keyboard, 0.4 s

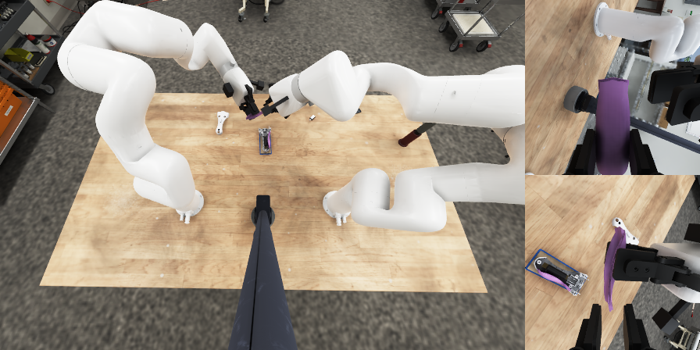R 33 490 456, -51 79 34, -50 -60 63, 20. L -42 527 465, 49 33 -81, 37 -92 -16, 30. Camera 782, 0 93 36, 100 0 0

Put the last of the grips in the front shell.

R> a10 f19 w10 L> x10
